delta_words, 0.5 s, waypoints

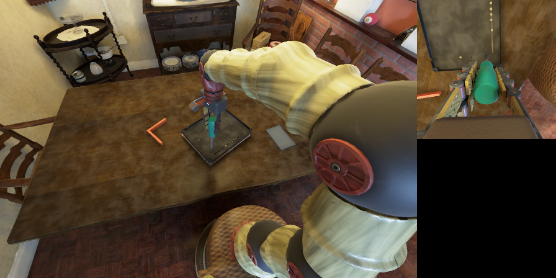R 19 546 445, 1 100 1, 63 0 -78, 34. Base. Camera 1536, 0 82 57, 100 0 0

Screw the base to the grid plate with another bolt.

R left 5 down 12 near 4 tipaway 0 close 34 B500500500
